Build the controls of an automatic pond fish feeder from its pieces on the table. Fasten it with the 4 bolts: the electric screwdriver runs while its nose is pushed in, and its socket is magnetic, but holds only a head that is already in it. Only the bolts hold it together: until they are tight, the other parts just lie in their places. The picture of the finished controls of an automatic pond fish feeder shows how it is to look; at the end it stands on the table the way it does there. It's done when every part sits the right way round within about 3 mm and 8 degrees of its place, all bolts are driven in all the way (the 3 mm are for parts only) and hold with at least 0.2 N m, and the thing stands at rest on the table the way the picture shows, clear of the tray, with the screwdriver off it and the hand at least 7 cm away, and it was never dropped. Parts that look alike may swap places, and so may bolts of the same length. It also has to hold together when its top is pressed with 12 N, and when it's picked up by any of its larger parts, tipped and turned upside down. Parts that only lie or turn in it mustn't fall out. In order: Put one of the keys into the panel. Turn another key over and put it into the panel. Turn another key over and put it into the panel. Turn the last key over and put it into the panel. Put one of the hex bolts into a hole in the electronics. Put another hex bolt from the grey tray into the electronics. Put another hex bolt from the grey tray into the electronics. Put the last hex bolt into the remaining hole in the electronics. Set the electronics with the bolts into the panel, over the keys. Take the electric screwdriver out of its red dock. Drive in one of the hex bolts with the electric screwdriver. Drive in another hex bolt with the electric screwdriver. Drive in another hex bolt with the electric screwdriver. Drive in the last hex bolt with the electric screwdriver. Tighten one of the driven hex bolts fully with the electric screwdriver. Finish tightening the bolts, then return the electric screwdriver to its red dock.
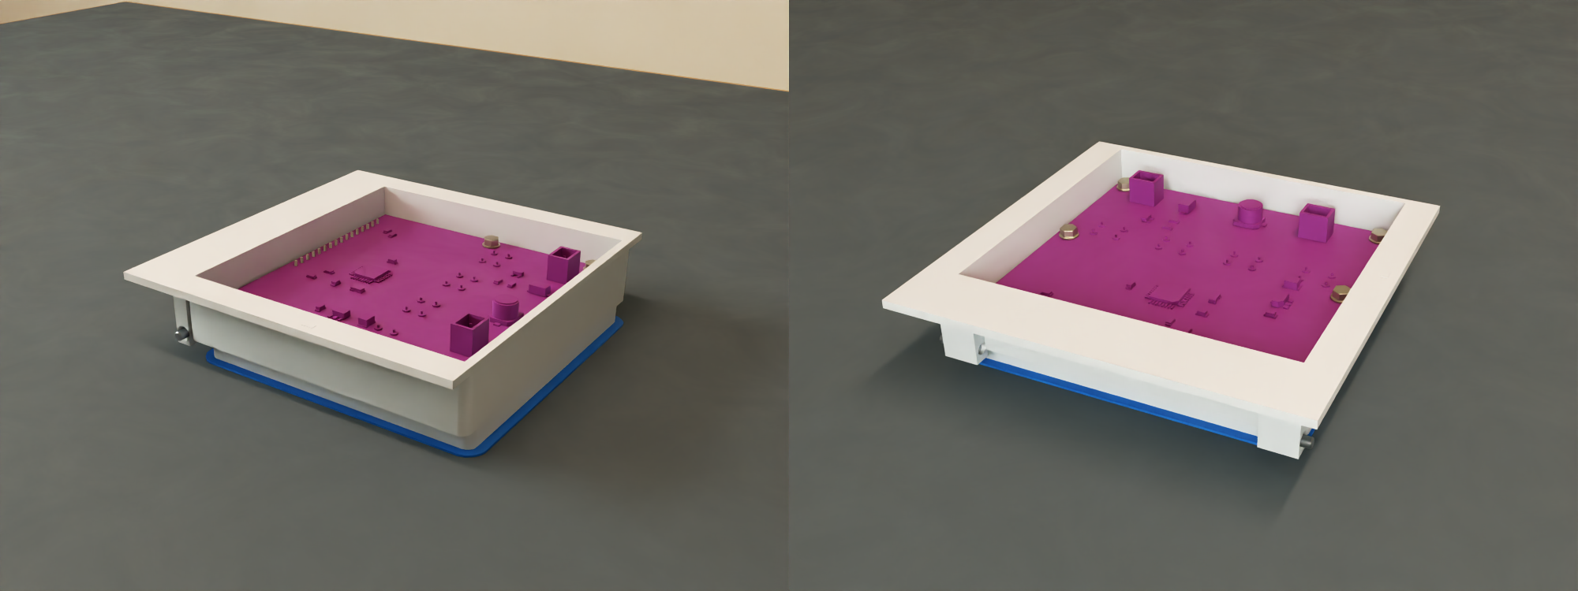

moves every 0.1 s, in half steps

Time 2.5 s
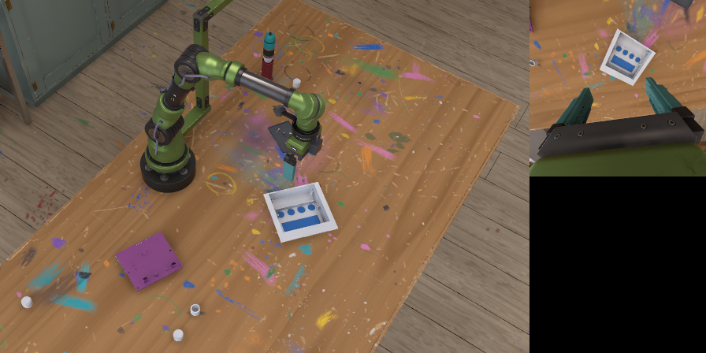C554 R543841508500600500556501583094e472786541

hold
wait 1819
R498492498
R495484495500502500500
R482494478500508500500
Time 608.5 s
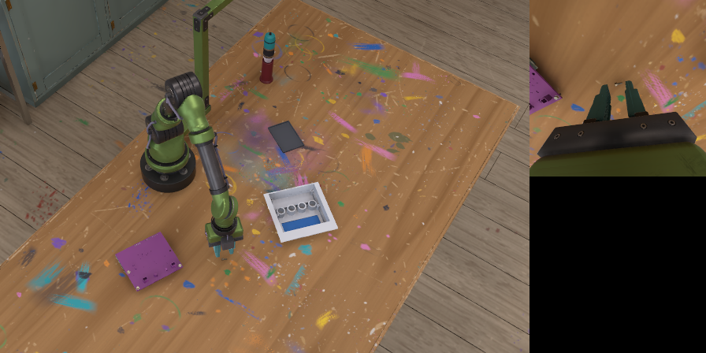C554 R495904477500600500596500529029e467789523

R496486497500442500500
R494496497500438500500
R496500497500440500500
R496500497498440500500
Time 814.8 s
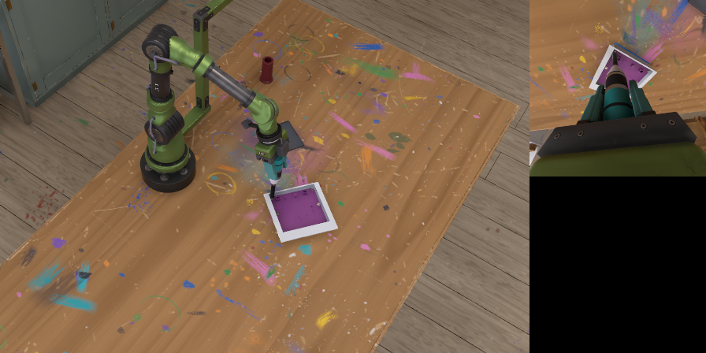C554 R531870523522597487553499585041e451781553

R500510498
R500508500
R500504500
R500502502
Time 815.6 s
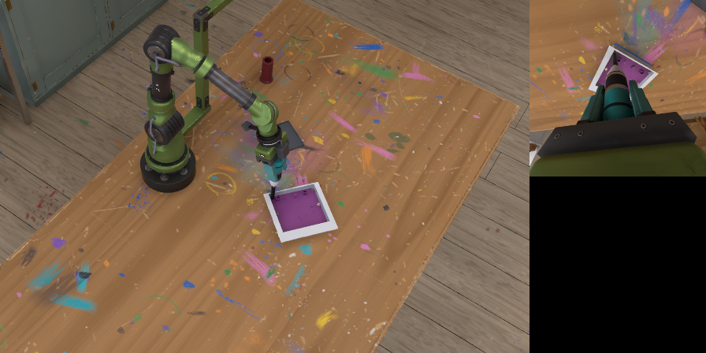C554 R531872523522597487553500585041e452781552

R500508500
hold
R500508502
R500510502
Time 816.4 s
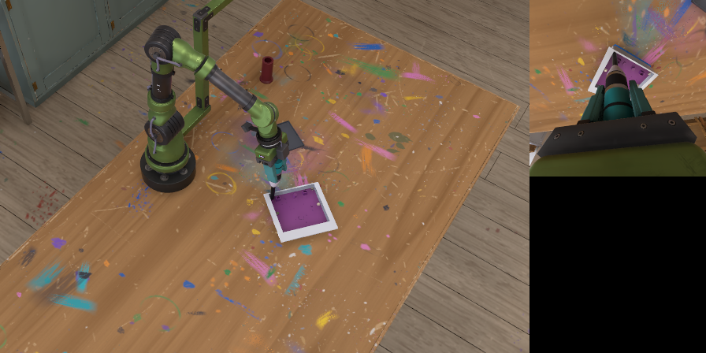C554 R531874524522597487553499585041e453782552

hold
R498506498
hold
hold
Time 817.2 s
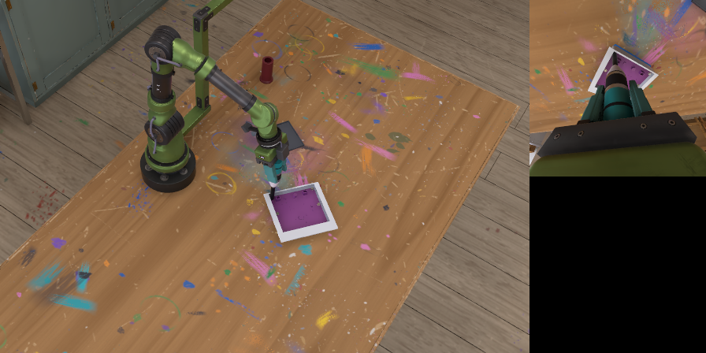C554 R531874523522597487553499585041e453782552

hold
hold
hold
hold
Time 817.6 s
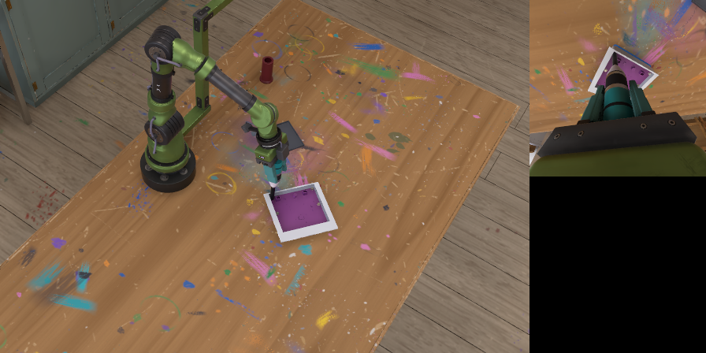C554 R531874523522597487553499585041e453782552

hold
hold
hold
hold
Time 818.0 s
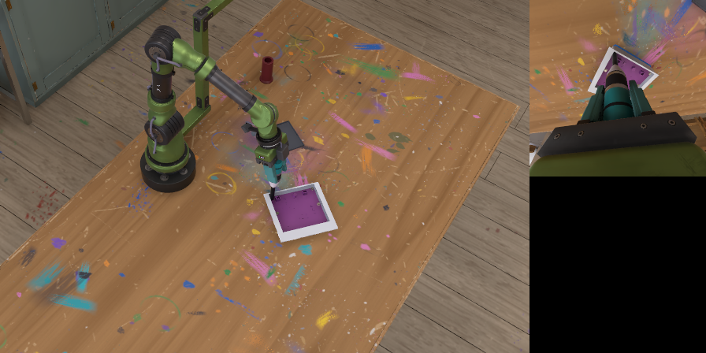C554 R531874523522597487553499585041e453782552

hold
hold
hold
hold
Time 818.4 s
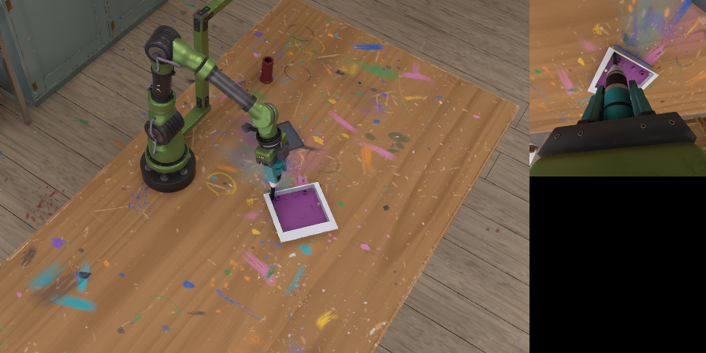C554 R531874523522597487553499585041e453782552

hold
hold
hold
hold
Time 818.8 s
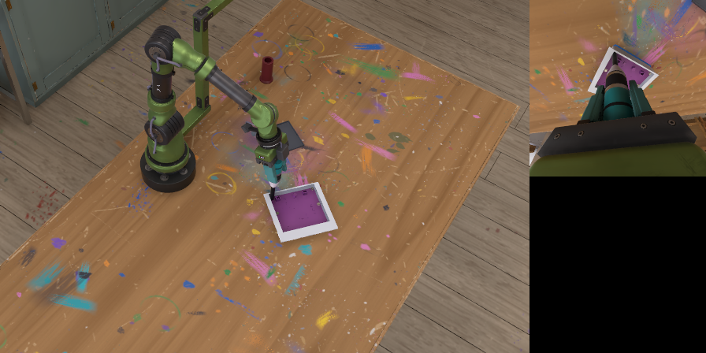C554 R531874523522597487553499585041e453782552

hold
hold
hold
hold
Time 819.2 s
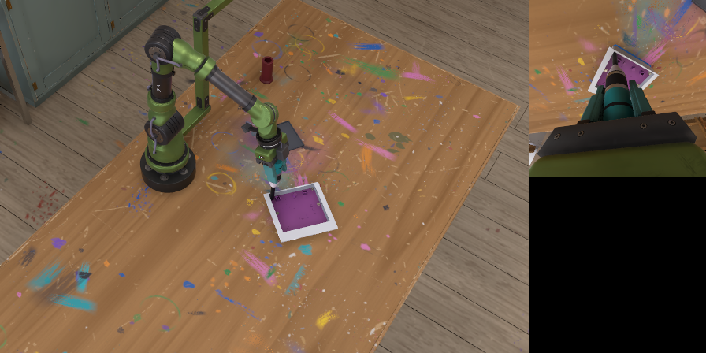C554 R531874523522597487553499585041e453782552

hold
hold
hold
hold
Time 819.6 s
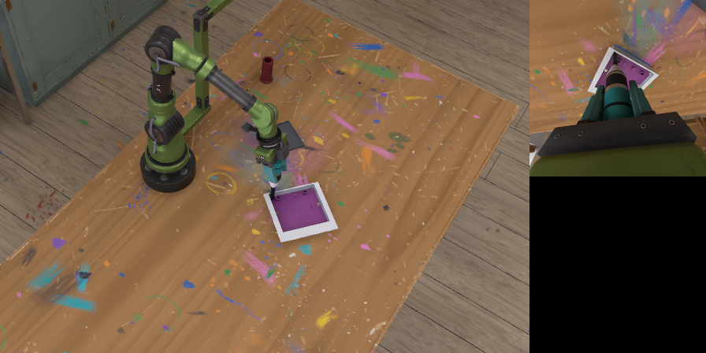C554 R531874523522597487553499585041e453782552

hold
hold
hold
hold
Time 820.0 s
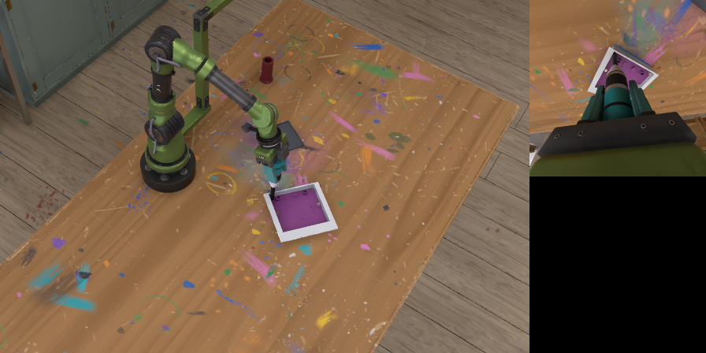C554 R531874523522597487553499585041e453782552

hold
hold
hold
hold
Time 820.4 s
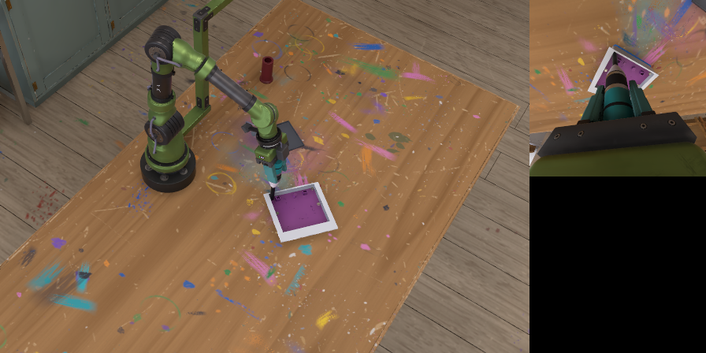C554 R531874523522597487553499585041e453782552

hold
hold
hold
hold
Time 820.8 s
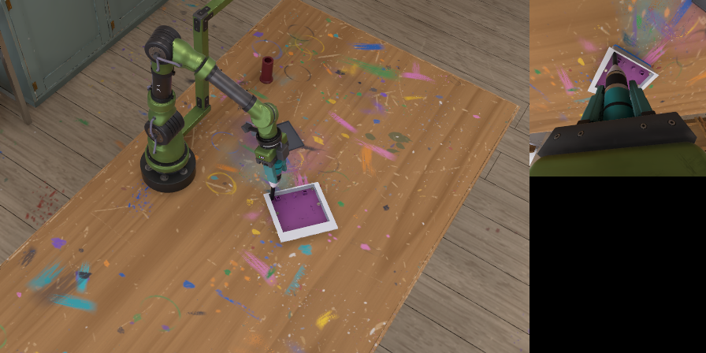C554 R531874523522597487553499585041e453782552

hold
hold
hold
hold
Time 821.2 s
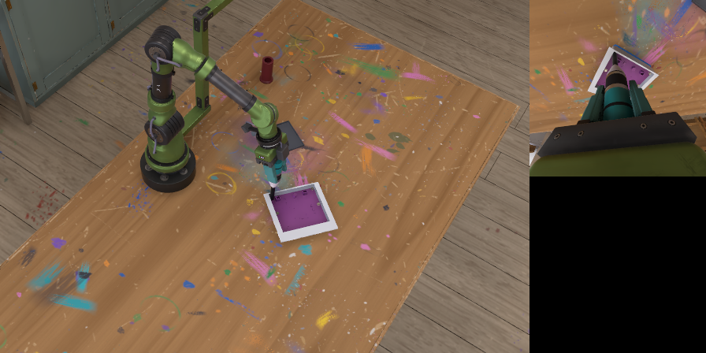C554 R531874523522597487553499585041e453782552

hold
hold
hold
hold
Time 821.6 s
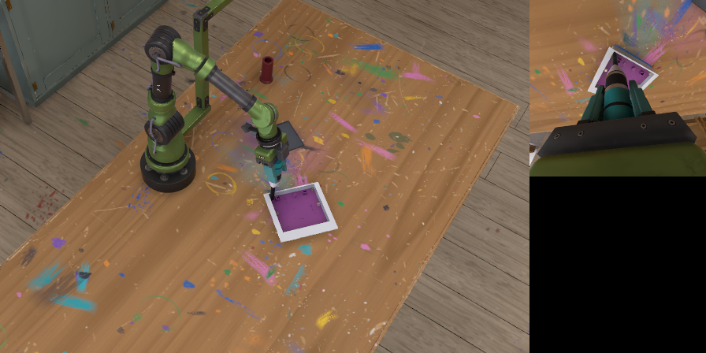C554 R531874523522597487553499585041e453782552

hold
hold
hold
hold
hold
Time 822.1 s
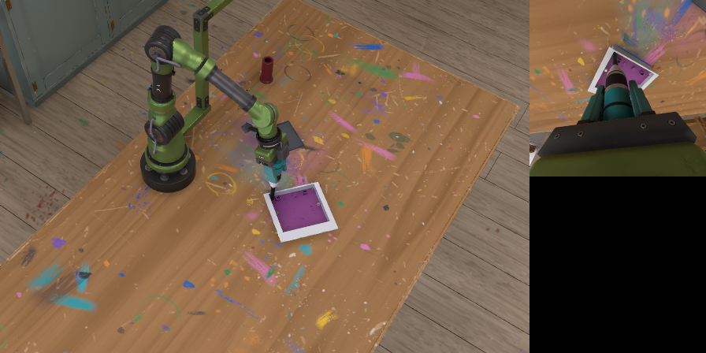C554 R531874523522597487553499585041e453782552

hold
hold
hold
hold
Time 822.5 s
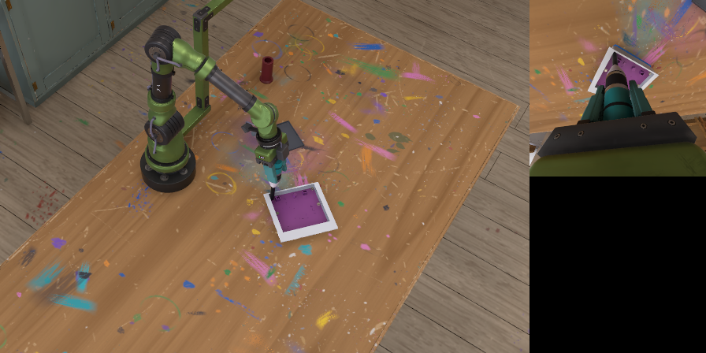C554 R531874523522597487553499585041e453782552

hold
hold
hold
hold
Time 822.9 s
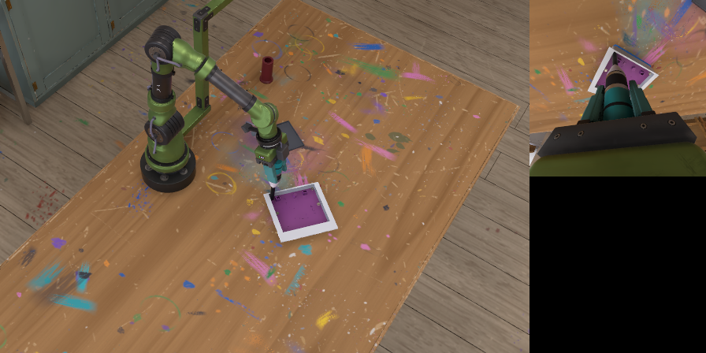C554 R531874523522597487553499585041e453782552

hold
hold
hold
hold
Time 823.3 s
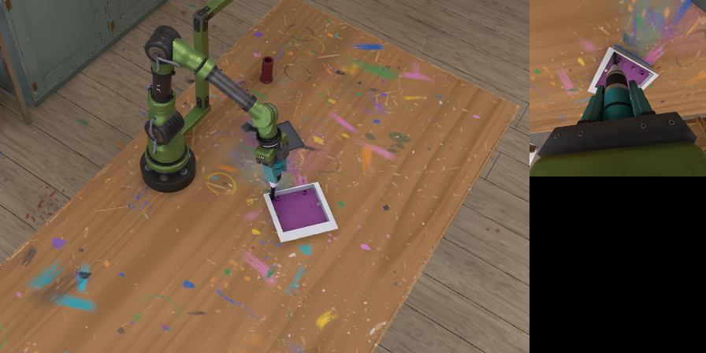C554 R531874523522597487553499585041e453782552

hold
hold
hold
hold
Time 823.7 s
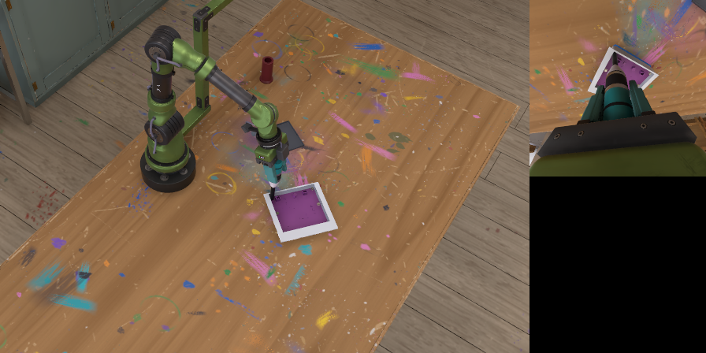C554 R531874523522597487553499585041e453782552

hold
hold
hold
hold
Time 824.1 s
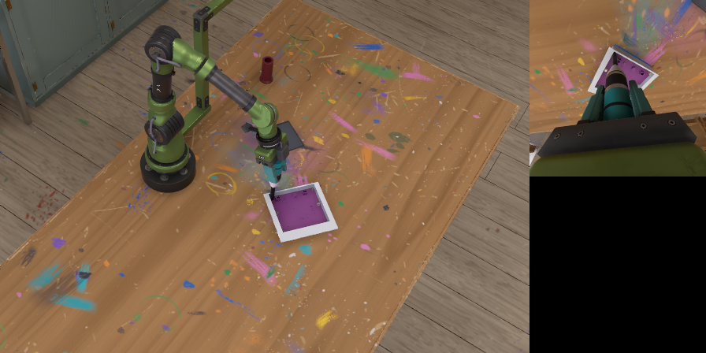C554 R531874523522597487553499585041e453782552

hold
hold
hold
hold
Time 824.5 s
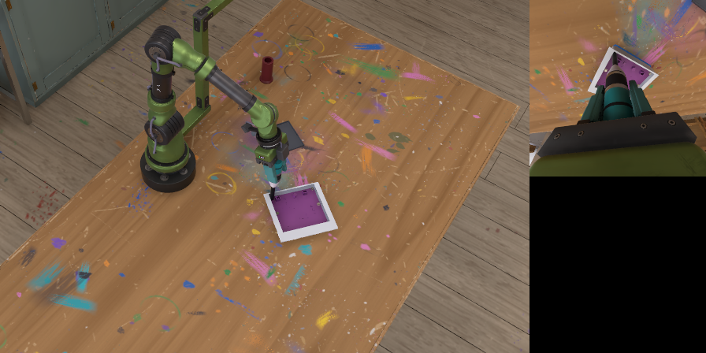C554 R531874523522597487553499585041e453782552

hold
hold
hold
hold
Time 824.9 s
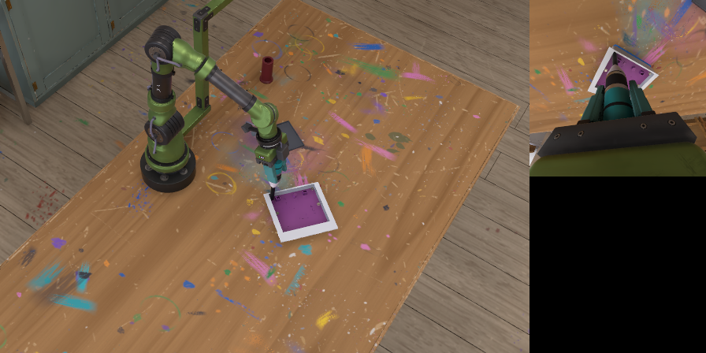C554 R531874523522597487553499585041e453782552

hold
hold
hold
hold
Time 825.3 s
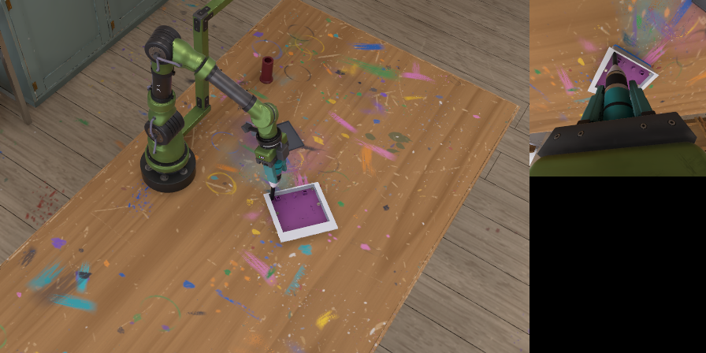C554 R531874523522597487553499585041e453782552

hold
hold
hold
hold
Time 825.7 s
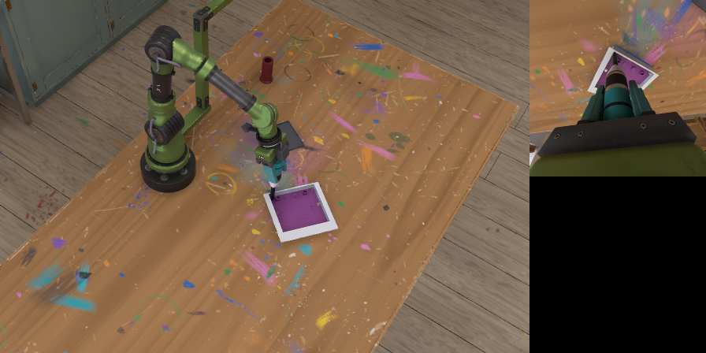C554 R531874523522597487553499585041e453782552

hold
hold
hold
hold
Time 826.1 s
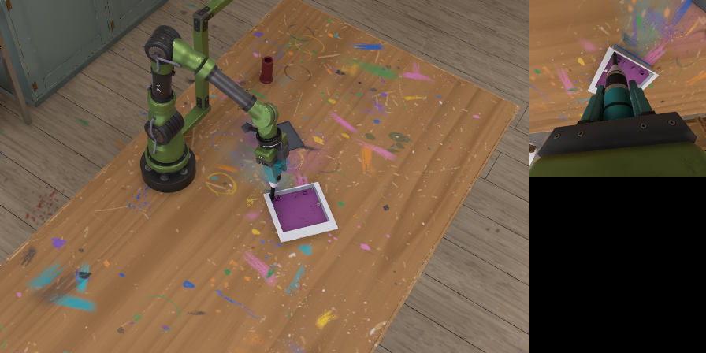C554 R531874523522597487553499585041e453782552

hold
hold
hold
hold
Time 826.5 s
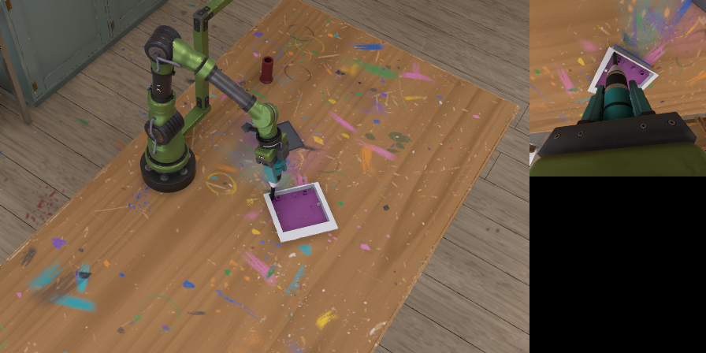C554 R531874523522597487553499585041e453782552

hold
hold
hold
hold
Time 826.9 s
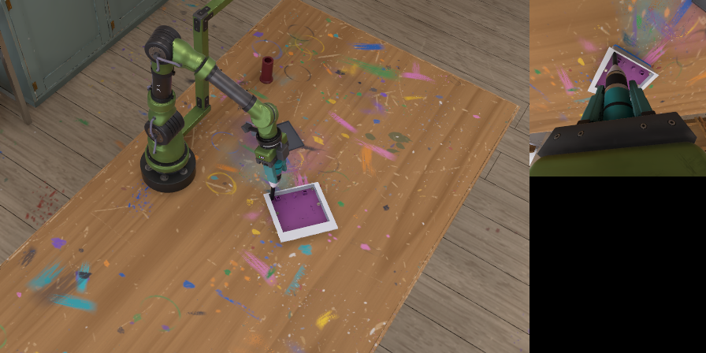C554 R531874523522597487553499585041e453782552

hold
hold
hold
hold
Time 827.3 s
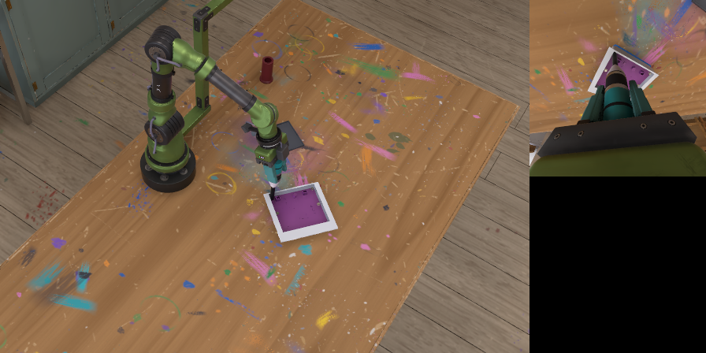C554 R531874523522597487553499585041e453782552

hold
hold
hold
hold
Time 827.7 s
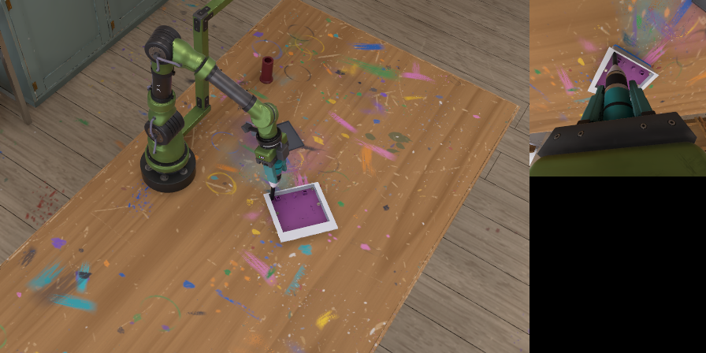C554 R531874523522597487553499585041e453782552

hold
hold
hold
hold
